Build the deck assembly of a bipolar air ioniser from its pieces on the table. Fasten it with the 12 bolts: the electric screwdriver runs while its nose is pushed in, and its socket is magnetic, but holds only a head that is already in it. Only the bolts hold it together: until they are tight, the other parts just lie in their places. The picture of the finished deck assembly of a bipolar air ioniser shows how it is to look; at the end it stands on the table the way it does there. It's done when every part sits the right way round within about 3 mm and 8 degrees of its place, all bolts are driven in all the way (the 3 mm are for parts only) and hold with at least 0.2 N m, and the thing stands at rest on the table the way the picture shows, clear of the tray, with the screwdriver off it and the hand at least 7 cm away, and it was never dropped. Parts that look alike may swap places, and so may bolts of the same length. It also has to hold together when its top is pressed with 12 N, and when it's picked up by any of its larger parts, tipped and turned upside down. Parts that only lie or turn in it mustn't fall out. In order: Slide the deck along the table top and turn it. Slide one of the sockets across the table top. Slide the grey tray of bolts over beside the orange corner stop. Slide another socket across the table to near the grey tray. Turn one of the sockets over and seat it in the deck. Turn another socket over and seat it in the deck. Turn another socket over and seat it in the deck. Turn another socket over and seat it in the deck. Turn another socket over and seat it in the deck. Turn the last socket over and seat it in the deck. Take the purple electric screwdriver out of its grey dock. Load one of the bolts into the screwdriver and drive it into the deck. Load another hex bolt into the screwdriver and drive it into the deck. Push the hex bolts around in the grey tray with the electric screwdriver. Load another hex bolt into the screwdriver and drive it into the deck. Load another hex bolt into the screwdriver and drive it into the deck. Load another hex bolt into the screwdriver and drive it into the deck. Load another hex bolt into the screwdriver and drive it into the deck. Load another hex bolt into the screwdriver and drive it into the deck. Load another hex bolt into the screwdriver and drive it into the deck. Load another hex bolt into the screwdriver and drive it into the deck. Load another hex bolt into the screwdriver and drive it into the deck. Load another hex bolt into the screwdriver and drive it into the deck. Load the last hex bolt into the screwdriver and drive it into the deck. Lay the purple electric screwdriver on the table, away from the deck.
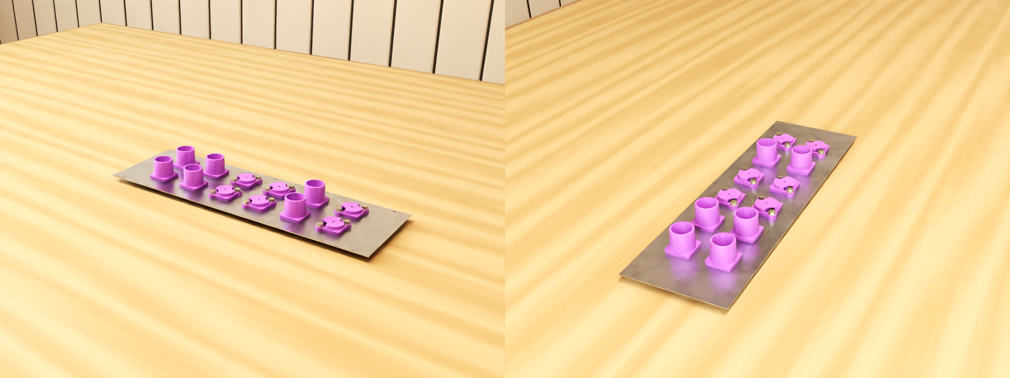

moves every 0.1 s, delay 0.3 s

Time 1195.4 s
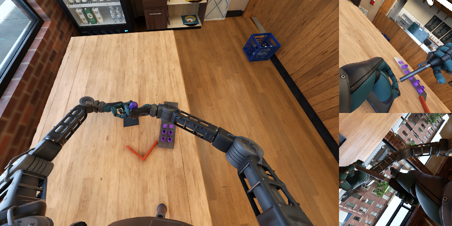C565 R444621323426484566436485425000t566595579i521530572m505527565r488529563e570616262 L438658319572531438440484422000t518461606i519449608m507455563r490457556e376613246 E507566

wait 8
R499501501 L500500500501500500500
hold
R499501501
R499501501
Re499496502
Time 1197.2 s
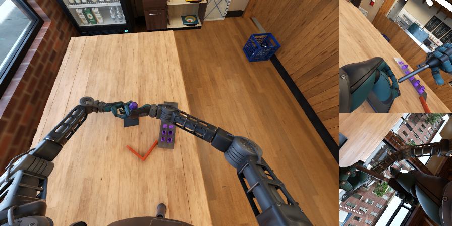C566 R444622318426484565436485424000t566595579i521530572m505527565r488529563e569615258 L438658315573531439440485421000t518461606i519449608m507455563r490457556e376613241 E507566

L500500500501497499500
R499500500 L500500500502496499500
R500500500 L500500499503495499500
L499499500502496499500
R500500501 L500499500500500500500
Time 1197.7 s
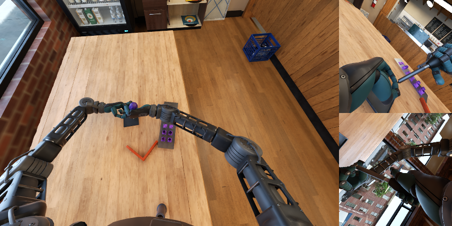C566 R443622323426484565437485424000t566595579i521530572m505527565r488529563e569616262 L437658319575532442443486419000t518461606i519449608m507455563r490457556e375613244 E507566

L500500501498503501500
R499500501 L501500501498505501500
L501500501498505501500
R500500499 L500499500497505501500
L500499500497506501500
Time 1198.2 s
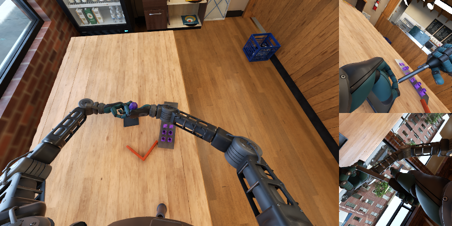C565 R444623323426484566436485425000t566595579i521530572m505527565r488529563e569616262 L438659319574532441442486420000t517461606i519449608m507455563r490457556e375614245 E507566

R501500501 L501500501497506501500
R501500502 L501500502498504501500
L501500501499502501500
hold
R499499500
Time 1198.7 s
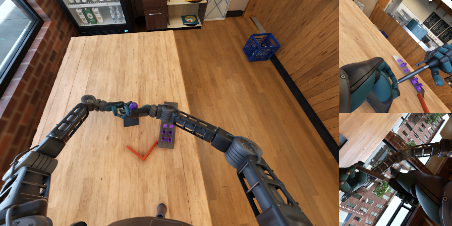C565 R444623323426484566436485425000t566595579i521530572m505527565r488529563e569616262 L438659319568530433435481426000t517461606i519449608m507455563r490457556e378614250 E507566

L500499500
R500497500
R501496500
R502495500
R503494500
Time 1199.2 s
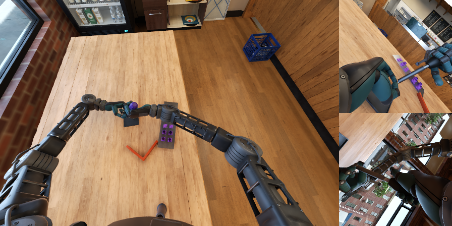C565 R444623323426484566436485425000t566595579i521530572m505527565r488529563e569616262 L438659319567530432435481427000t517461606i519449608m507455563r490457556e378614250 E507566

R503494499 Lt500496499
R503494499
hold
hold
hold
